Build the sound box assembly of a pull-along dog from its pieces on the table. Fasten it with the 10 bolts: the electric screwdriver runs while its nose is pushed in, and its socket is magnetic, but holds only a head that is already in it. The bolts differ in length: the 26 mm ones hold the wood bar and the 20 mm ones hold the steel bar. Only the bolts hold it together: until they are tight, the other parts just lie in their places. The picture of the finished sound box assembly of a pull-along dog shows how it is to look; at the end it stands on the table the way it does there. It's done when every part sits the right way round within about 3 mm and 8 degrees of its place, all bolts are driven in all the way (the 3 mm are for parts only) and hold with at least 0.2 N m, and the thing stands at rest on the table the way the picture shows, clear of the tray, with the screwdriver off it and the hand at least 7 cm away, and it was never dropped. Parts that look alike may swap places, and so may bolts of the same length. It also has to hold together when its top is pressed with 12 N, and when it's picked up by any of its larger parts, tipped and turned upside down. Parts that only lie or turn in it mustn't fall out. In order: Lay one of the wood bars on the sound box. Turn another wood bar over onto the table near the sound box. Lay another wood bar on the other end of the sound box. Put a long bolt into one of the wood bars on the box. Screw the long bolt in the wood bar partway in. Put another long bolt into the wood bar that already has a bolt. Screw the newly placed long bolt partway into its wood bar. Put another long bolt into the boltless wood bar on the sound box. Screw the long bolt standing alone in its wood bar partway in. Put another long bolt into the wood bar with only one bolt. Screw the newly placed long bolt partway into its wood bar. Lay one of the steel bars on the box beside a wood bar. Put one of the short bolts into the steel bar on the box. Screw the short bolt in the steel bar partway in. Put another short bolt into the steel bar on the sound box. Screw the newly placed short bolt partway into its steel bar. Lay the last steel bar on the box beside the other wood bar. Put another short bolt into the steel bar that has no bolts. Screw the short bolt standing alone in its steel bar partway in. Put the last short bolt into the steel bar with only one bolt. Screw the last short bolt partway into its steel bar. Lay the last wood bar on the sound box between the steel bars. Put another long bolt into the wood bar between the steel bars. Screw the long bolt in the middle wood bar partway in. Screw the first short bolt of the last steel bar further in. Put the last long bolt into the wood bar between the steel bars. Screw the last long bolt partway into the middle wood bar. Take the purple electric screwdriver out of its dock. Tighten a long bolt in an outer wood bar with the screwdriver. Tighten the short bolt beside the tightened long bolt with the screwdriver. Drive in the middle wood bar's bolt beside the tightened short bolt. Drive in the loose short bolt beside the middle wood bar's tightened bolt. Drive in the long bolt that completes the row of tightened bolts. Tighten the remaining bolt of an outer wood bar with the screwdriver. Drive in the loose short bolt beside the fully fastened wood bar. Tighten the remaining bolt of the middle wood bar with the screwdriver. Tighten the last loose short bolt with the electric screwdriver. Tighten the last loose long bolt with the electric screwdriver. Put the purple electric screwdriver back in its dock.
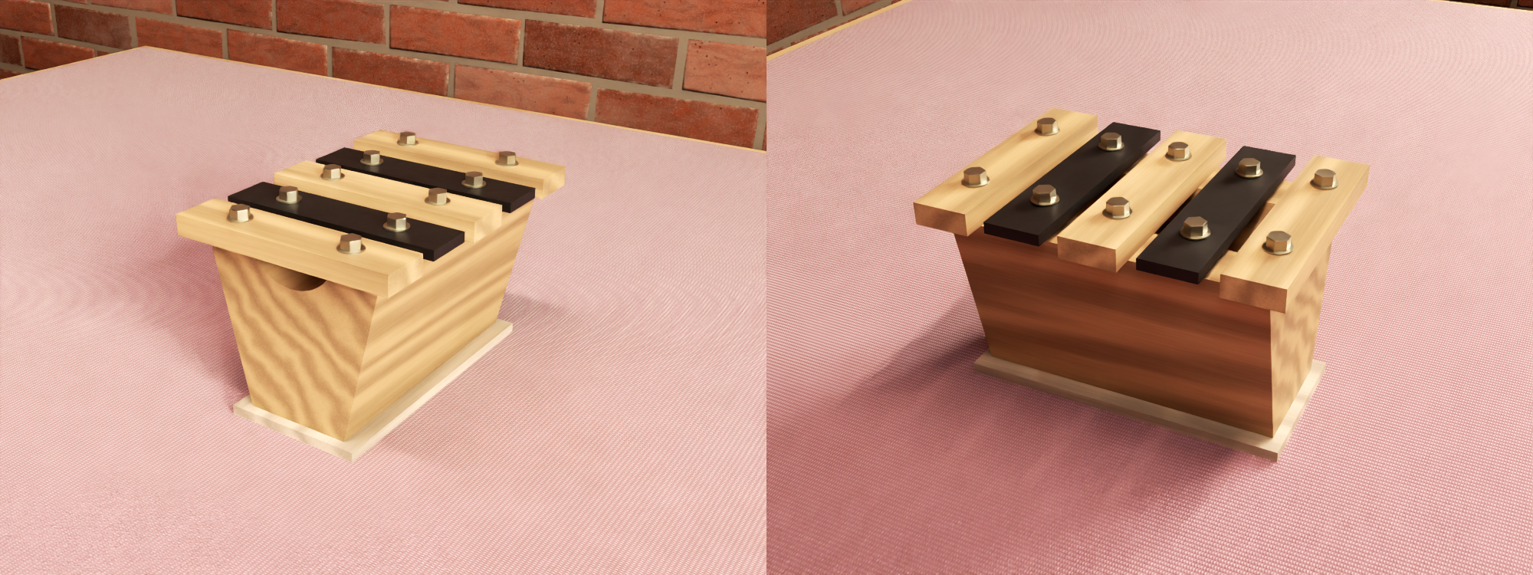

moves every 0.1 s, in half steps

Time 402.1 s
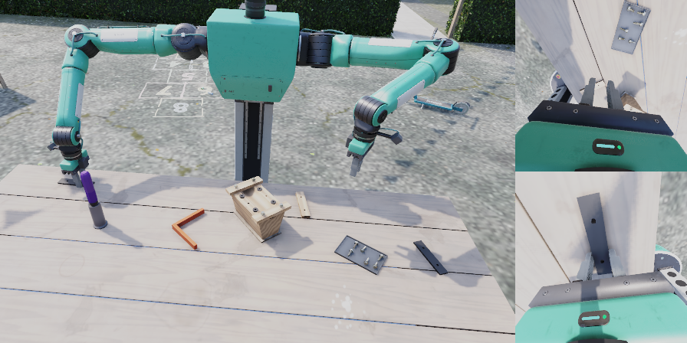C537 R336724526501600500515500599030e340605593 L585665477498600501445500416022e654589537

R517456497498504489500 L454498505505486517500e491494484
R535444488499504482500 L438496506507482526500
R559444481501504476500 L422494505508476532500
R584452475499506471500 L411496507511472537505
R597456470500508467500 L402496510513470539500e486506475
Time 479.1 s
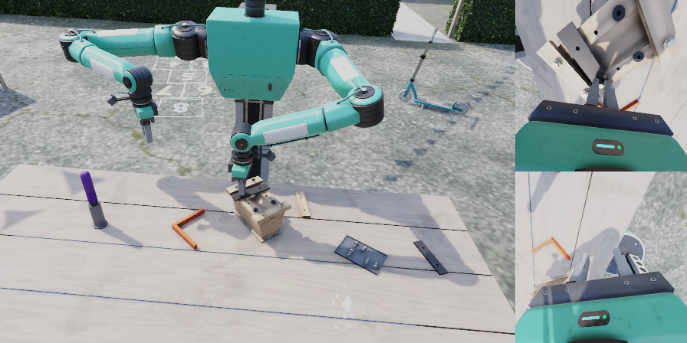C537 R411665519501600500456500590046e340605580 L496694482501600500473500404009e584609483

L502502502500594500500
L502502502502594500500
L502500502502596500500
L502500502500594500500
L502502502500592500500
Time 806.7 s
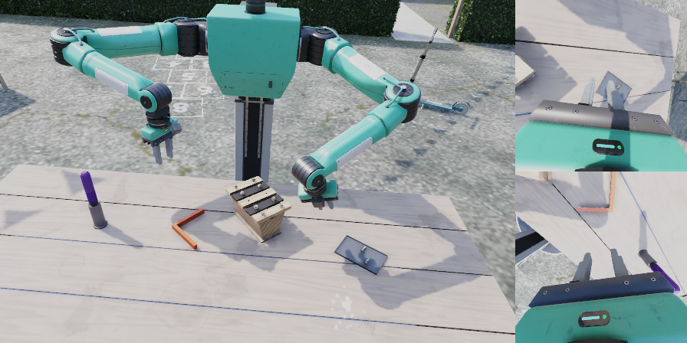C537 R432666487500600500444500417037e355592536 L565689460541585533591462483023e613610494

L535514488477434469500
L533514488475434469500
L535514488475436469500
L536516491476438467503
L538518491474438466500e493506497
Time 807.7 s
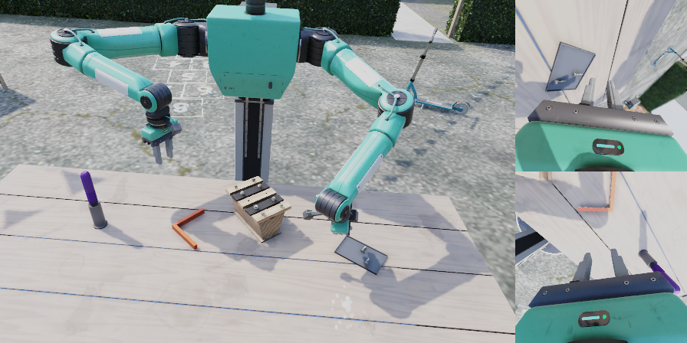C537 R432665487500600500444500417037e355592537 L584700454547575547508443582022e611616494

L537522489471446458500
L536524491471444458500
L536526491471444458500
L534526490471444458500
L532524490473448458500
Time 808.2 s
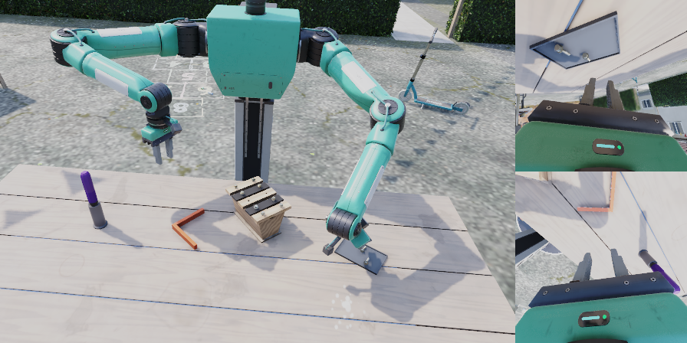C537 R432665487500600500444500417037e355592537 L594707450549568554446475580022e606622493

L526522491479454463500
L522522492481462470500
L515522495486474479500
L511524498490484486500
L506526501
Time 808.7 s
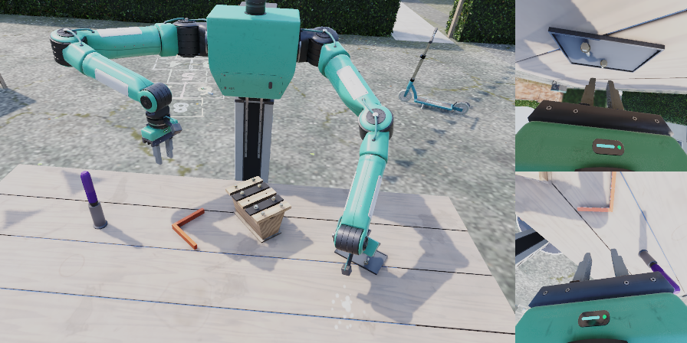C537 R432665487500600500444500417037e355592537 L599714448548565559423499564022e598628492

L502522502498498500500
hold
L500502502
hold
hold
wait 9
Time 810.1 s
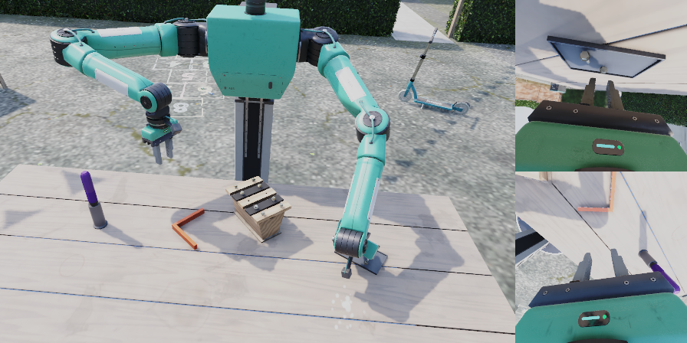C537 R432666487500600500444500417037e355592537 L599716448548565559423499564022e596631492

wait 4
L502500502
L502504502
L500508502500502500500
L500508502
L500508502500502498500
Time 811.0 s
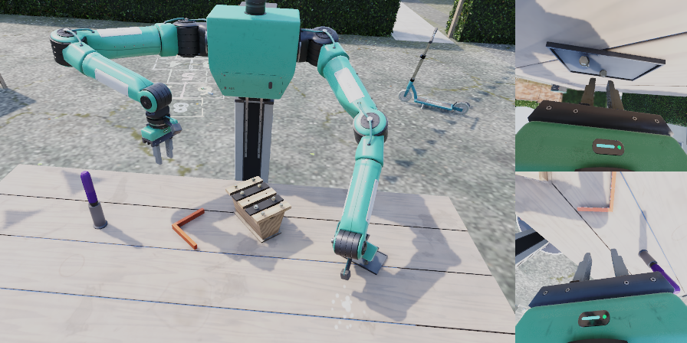C537 R432666487500600500444500417037e355592537 L599718448549565558423499564022e595632492

L499510504
L499510504
L502508502
L502508502
L502508502
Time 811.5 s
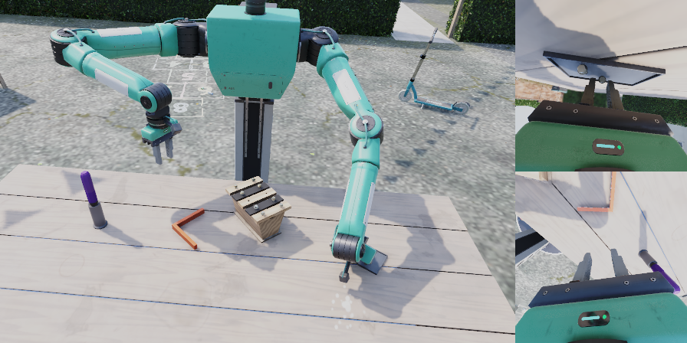C537 R432666487500600500444500417037e355592537 L599721448549564558424500565022e592634492

L500508502
L500506502
L499504504
L501504504
L502498502
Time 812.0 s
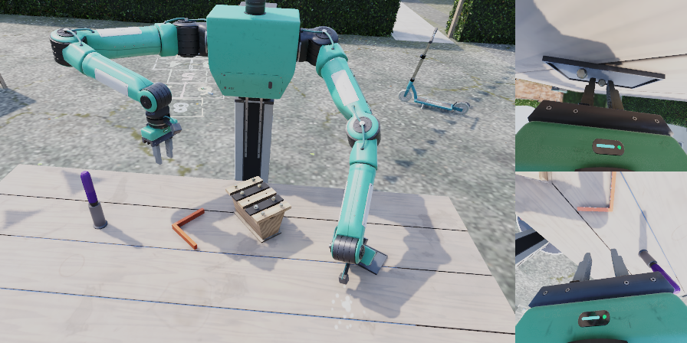C537 R432665487500600500444500417037e355592537 L598722448549564558424500565022e590636492

hold
L501498504
hold
hold
hold
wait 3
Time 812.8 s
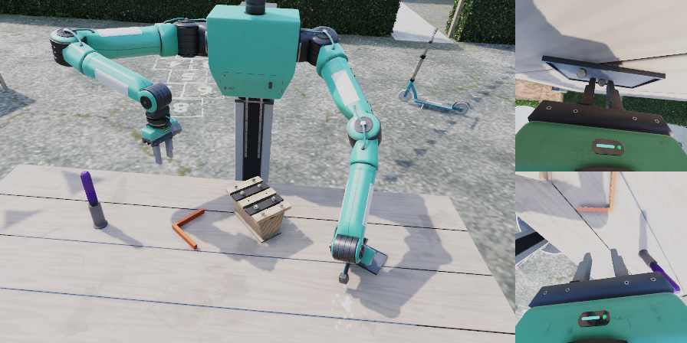C537 R432666487500600500444500417037e355592537 L599722448549565558424500565022e591635492

L500498502500500500478
hold
hold
hold
L501498504
hold
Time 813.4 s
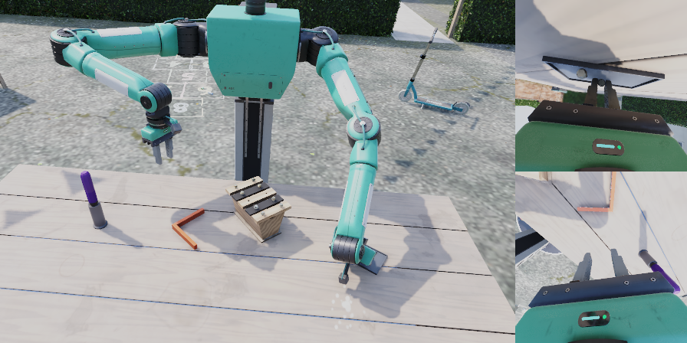C537 R432666487500600500444500417037e355592537 L598722448549564558424500565013e591635492

hold
hold
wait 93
L499488504500502502500
L497474504499502506500
L491456504498502512500
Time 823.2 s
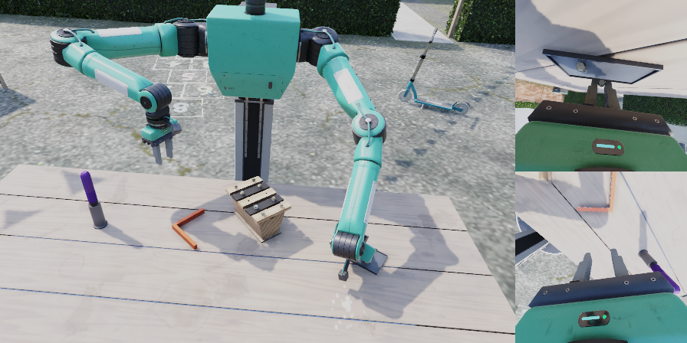C537 R432666487500600500444500417037e355592537 L598719448548566557425498566013e594633492

L480440510499504516500
L460434515499506524500
L437436519500508531500
L424440522499510535500
L420440525498512534500
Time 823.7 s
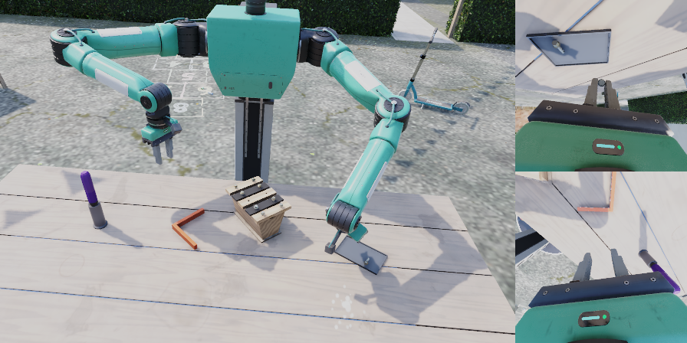C537 R432666487500600500444500417037e355592537 L583703452535578553433481572013e609621494

L417444527497512536500
L415446528495514538500
L414452526492516539500
L410456521492518541500
L408460521490518541500
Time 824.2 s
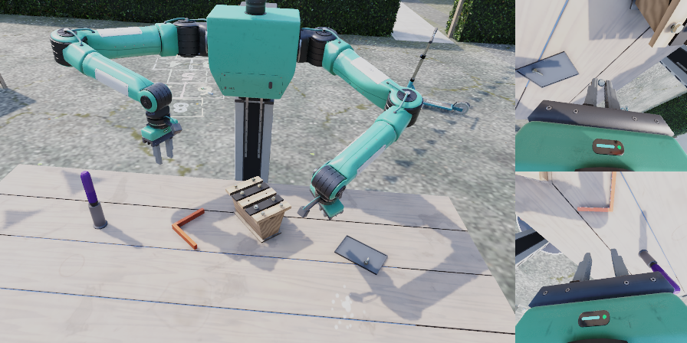C537 R432665487500600500444500417037e355592537 L560690458512589543455466583013e617616498

L410464525488518540500
L407468529486520542500
L403472528483522544500
L403476528482522543500
L407480527480522541500e503512505
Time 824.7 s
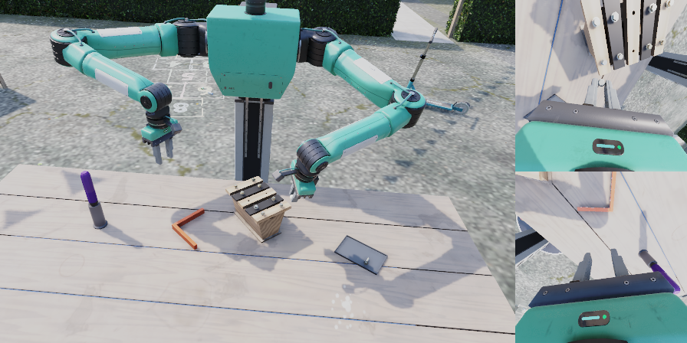C537 R432666487500600500444500417037e355592536 L535682465484594529485468594013e621617500

L403484528478522541500
L397490527474524540500
L401498526472522537500
L407504527473520536500
L424510524478516530500
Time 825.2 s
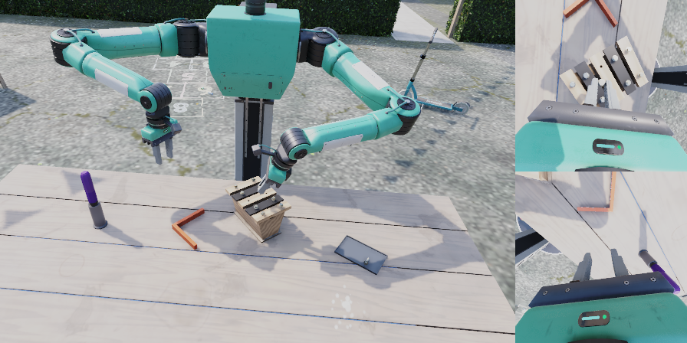C537 R432666487500600500444500417037e355592536 L509681472457589514512491599013e619624501

L444512518484512521500
L463516511487508514500
L480520506492504509500
L493522505497502504500
L500520502
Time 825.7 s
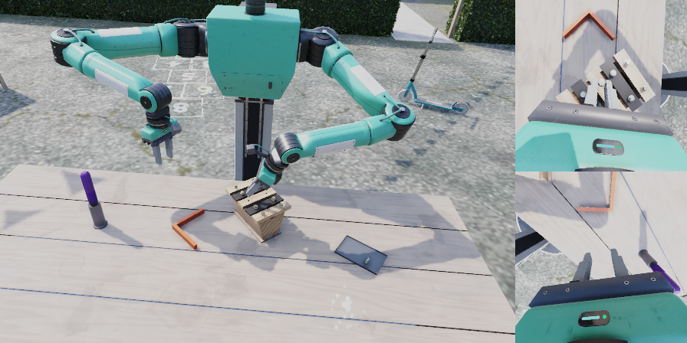C537 R432666487500600500444500417037e355592536 L502686474450586509518500598013e617630502

L500514502
hold
hold
hold
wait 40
L502502500498500502500
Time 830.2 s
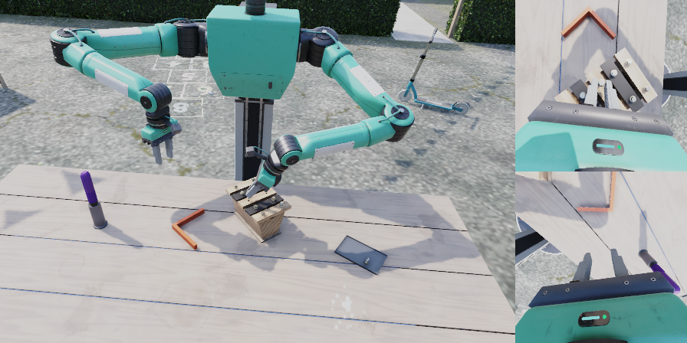C537 R432666487500600500444500417037e355592536 L502688474450586509518500598013e616631502

L502506500
L502506502498500500500
L502504502498500500500
L502502502
L502502502
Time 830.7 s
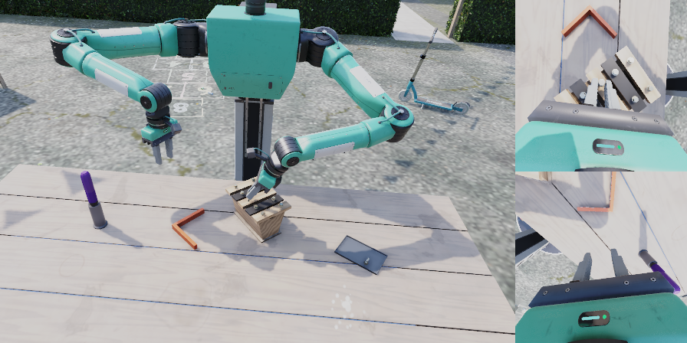C537 R432666487500600500444500417037e355592536 L502690474449586508518501598013e617632502

hold
L499500504
L500500502
L500500500
L500502500
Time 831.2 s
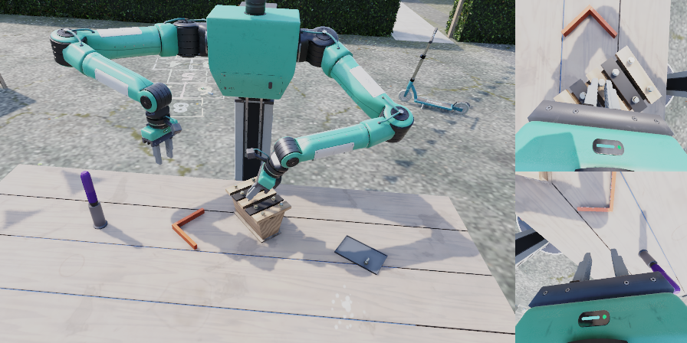C537 R432665487500600500444500417037e355592536 L502690474449586508518501598013e616632502

L502504500
L500506502
L500506502
L500504502
L500504502
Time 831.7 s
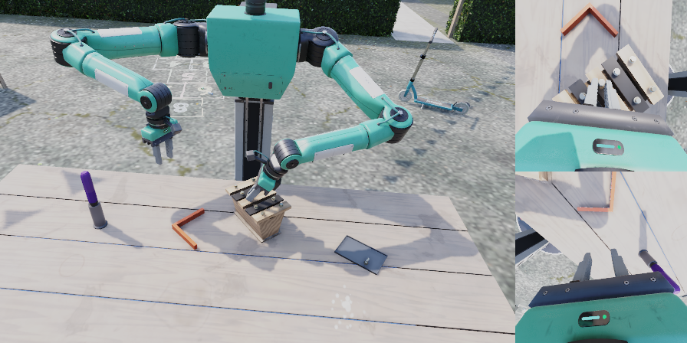C537 R432666487500600500444500417037e355592536 L502692474450586508518501598013e616633502

L500504502
L502506502
L502506502
L502506502
hold
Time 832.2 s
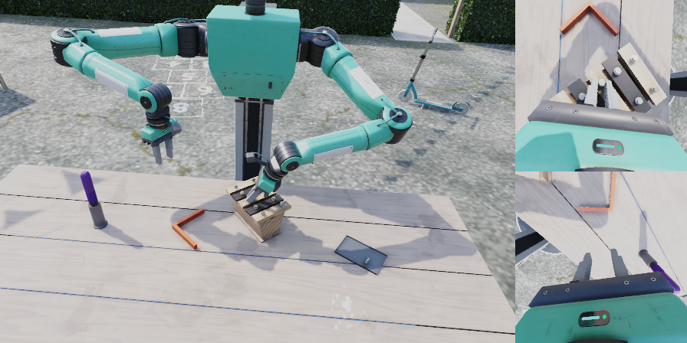C537 R432666487500600500444500417037e355592536 L502694474449586508518501598013e616634503

hold
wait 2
L502498500500500500514
L502498500500500500507
L500498502
hold
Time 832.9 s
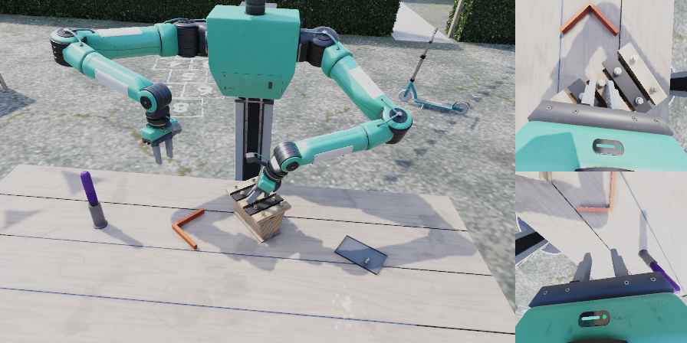C537 R432666487500600500444500417037e355592536 L502694474449586508518501598020e616634503

hold
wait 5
L502498502498500500505
L502498502498500489500e487484485
L502496500497500475500
L500492500494500466500
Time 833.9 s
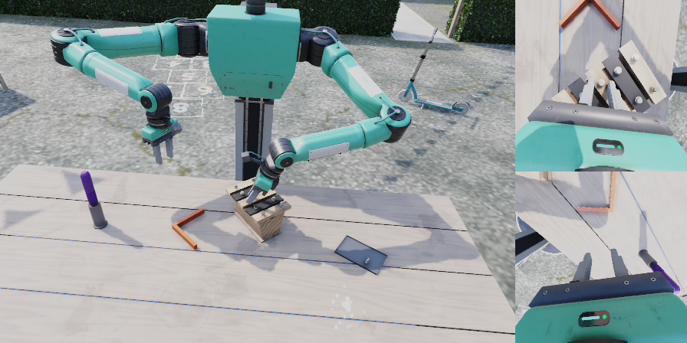C537 R432665487500600500444500417037e355592536 L502693474460591506518501598025e613631500

L500494502495500464500
L500494502495500464500
L500496502495500464500
L500496502495500464500
L502498500494500466500
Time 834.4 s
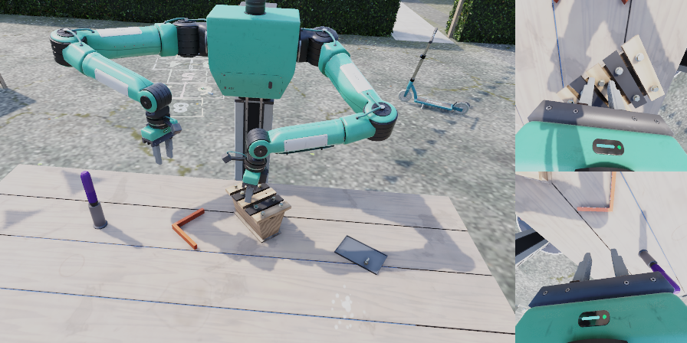C537 R432666487500600500444500417037e355592536 L502692474492600502518500598025e598624490

L502498502494500477500
L502498502498500489500
hold
hold
hold
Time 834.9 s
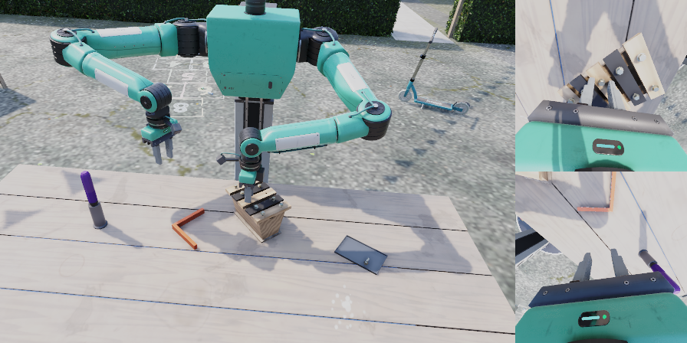C537 R432666487500600500444500417037e355592536 L502692474500600500518500598025e593622488

hold
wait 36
L502498502500500500492
hold
L500500502498500500490
hold
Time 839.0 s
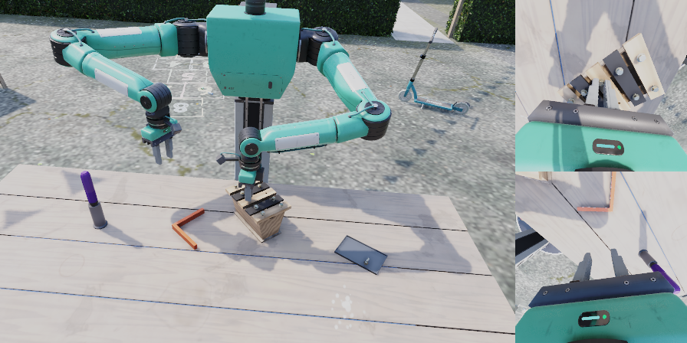C537 R432666487500600500444500417037e355592536 L502692474500600500518500598010e592622488

L502502502
hold
hold
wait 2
L500502502
L500502502500504500500
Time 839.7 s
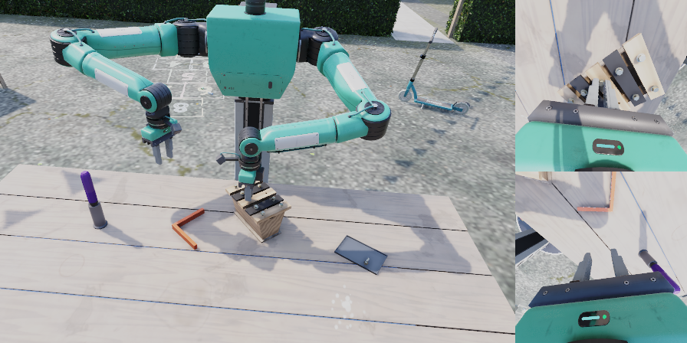C537 R432666487500600500444500417037e355592536 L502693474500600500519500598010e592622488

L500502502500536500500
L500502502500574502500
L502502502500592502500
L502502502500596500500
L502502502500596500500
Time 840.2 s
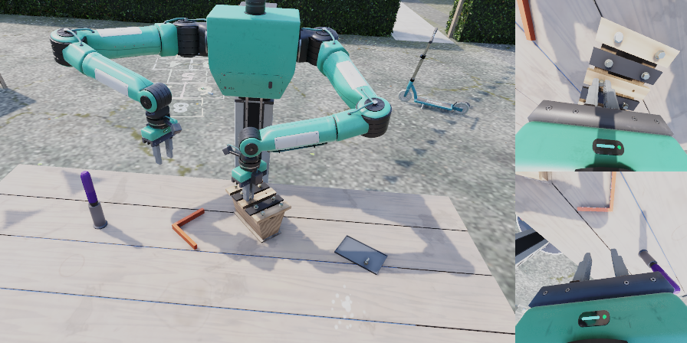C537 R432666487500600500444500417037e355592536 L502693474500600500579500562010e592619487

L502502502500596500500
L502502502500596500500
L502502502500596500500
L500502502500596500500
L500504502500596500500
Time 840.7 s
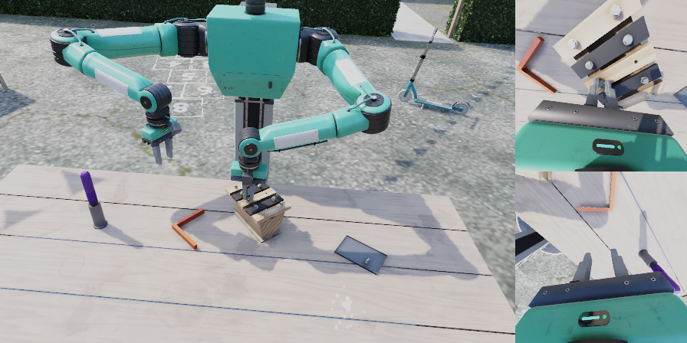C537 R432666487500600500444500417037e355592536 L501693474501600500597500478010e591615486

L502502502500596502500
L502502500500596502500
L502502500500594500500
L502502500500596500500
L500502502500596502500
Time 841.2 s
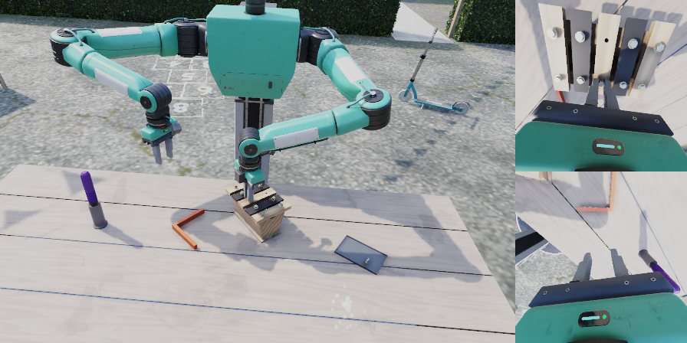C537 R432666487500600500444500417037e355592536 L502693474500600501544501410010e590612485

L500502502500596502500
L500502502500598500500
L500502502500596500500
L500502502500596502500
L502502502500596502500
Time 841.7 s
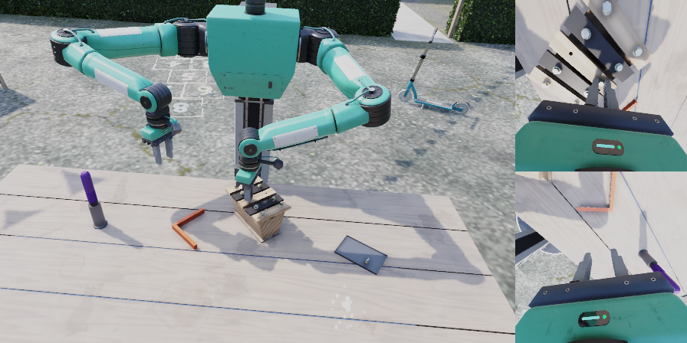C537 R432666487500600500444500417037e355592536 L502693474501600500457501410010e589609484

L502502502500598502500
L500502502500596500500
L500502502500596500500
L502502502500596500500
L502502502500598500500
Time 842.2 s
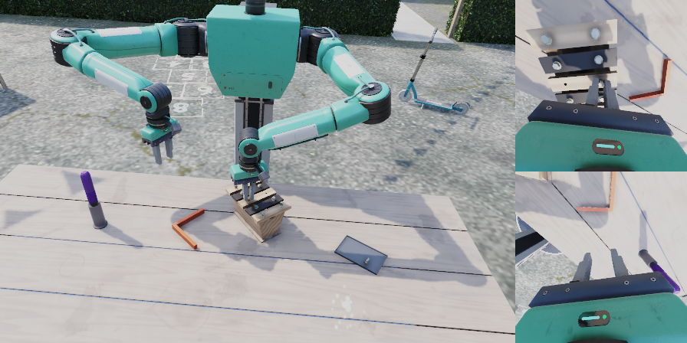C537 R432666487500600500444500417037e355592536 L502693474500600500403500477010e588606484

L502502502500596500500
L502502502500594500500
L502502502500596500500
L502502502500598500500
L502502502500598500500
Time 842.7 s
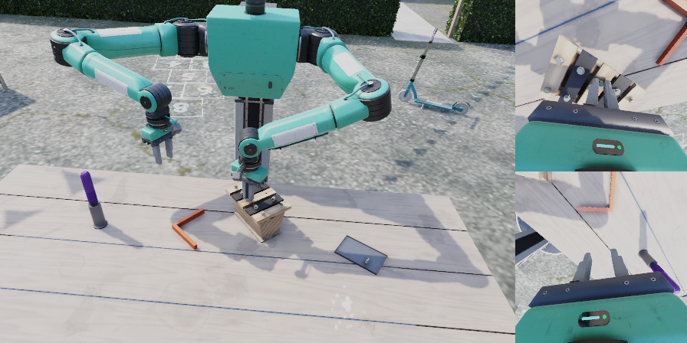C537 R432666487500600500444500417037e355592536 L502693474500600500421500561010e588604484

L502502502500596500500
L502502502500594500500
L502502502500568500500
L502502502500530500500
hold
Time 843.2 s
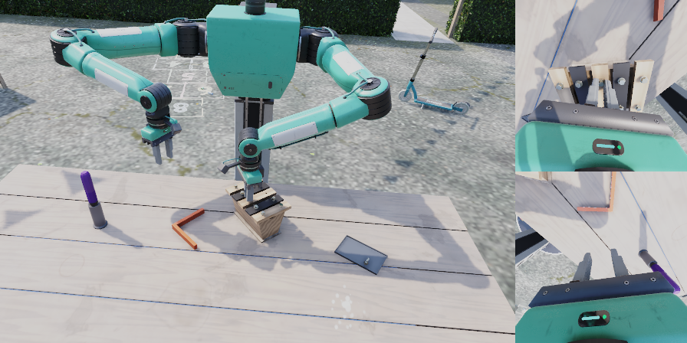C537 R432666487500600500444500417037e355592536 L502693474500600500467500594010e587603483

hold
Le515548507
L502500502
L502496502500500502500
L502494502
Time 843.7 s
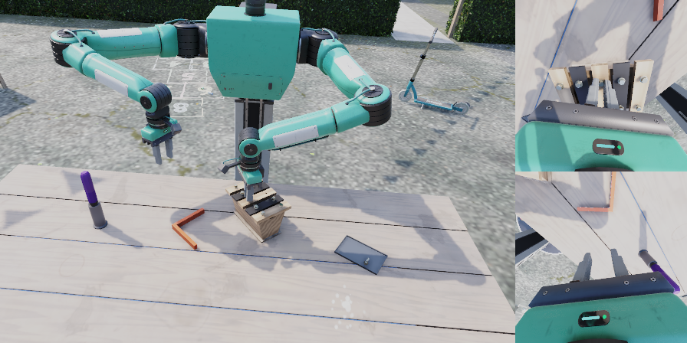C537 R432666487500600500444500417037e355593537 L502693474500600500467500594010e589608484

hold
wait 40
L502494502500500500514
L502494502500500500512
hold
hold
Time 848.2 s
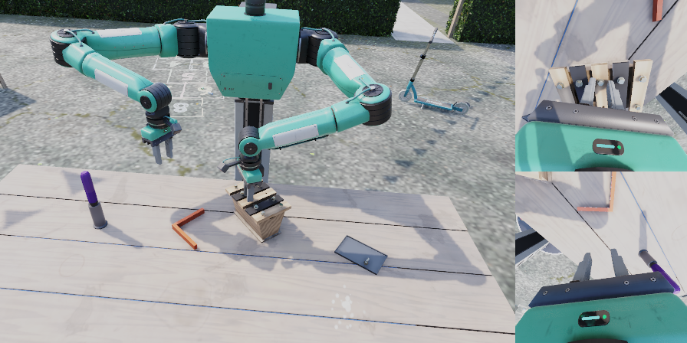C537 R432666487500600500444500417037e355593537 L501692474500600500467500594022e589608484

hold
hold
L502498502
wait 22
L502496502
L502492500
L502484500500498500500
L502474502500492500500
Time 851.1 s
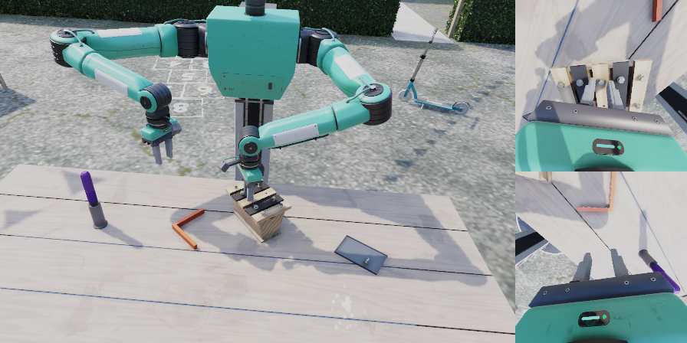C537 R432666487500600500444500417037e355593537 L502691474500600500466500594022e589607484

L505466497500478500500
L510464488500458500505
L516472479500442500500
L519484473500434500503
L521496474500434500500
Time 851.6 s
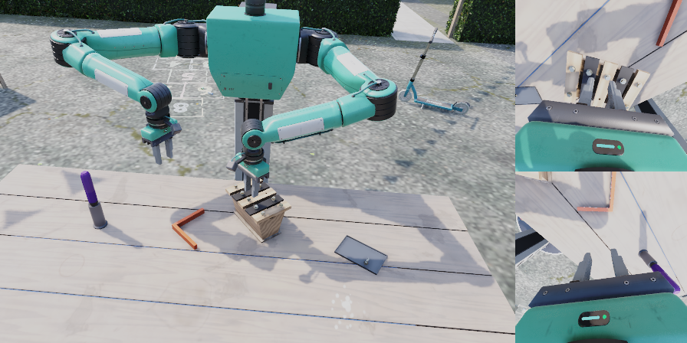C537 R432666487500600500444500417037e355593537 L504683469500600500431500573027e593604485

L520504479500442500500
L515512487500456500500
L510518492500470500500
L507520495500484500500
L504522501
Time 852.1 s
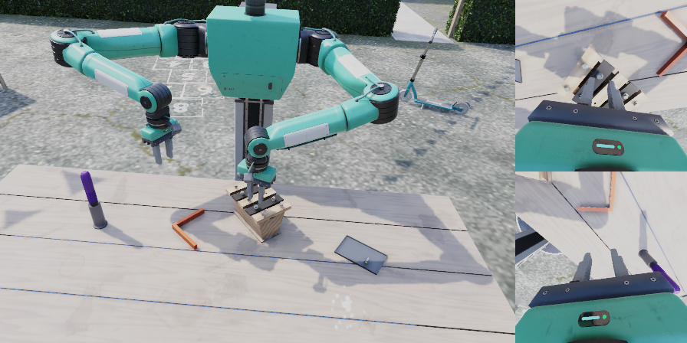C537 R432666487500600500444500417037e355593537 L507687465501600501410500543025e594607486

L503516505
hold
hold
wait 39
L502500500
L502504500
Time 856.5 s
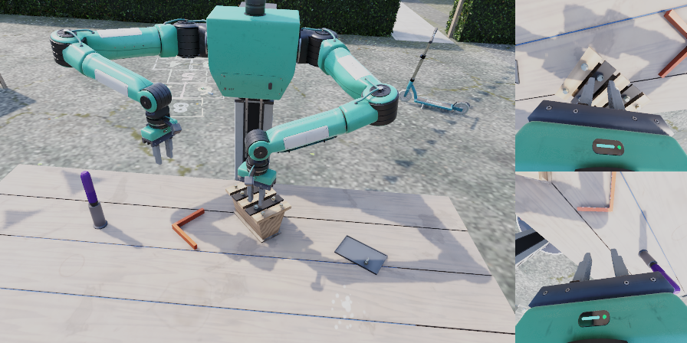C537 R432666487500600500444500417037e355593537 L508690465501600501410500543025e594609486

L500508500498500502500
L502510502
L504510503
L502510502
L500508500500492500500
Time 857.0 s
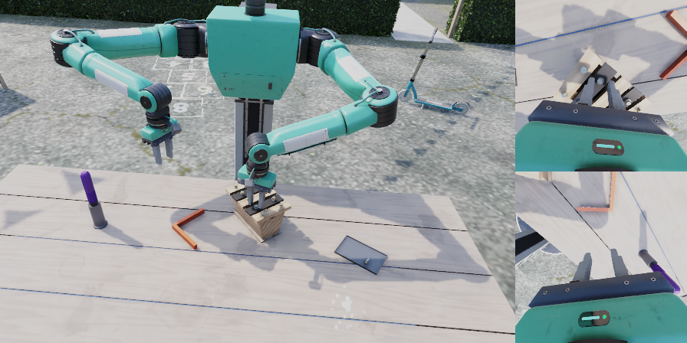C537 R432666487500600500444500417037e355593537 L507692465500600500410500543025e594610486

L502504500500456500500
L502500502500418500500e496506501
L502498502500400500500
L500496502500398500500
L502500502500396500500
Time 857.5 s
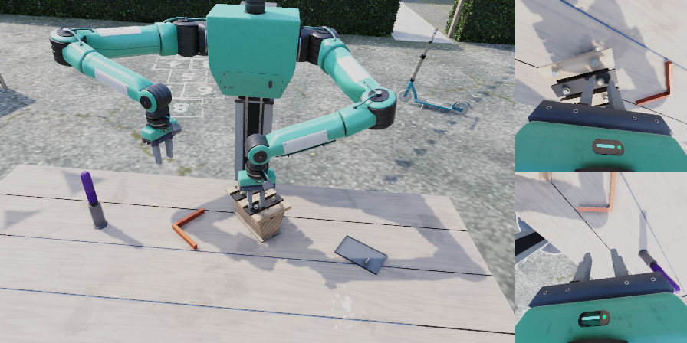C537 R432666487500600500444500417037e355592536 L507693465501600500404501474025e594612486

L502498500498396500500
L502498502498396500500
L501498504500396502500
L504498503500396502500
L502498500500396500500e502512502
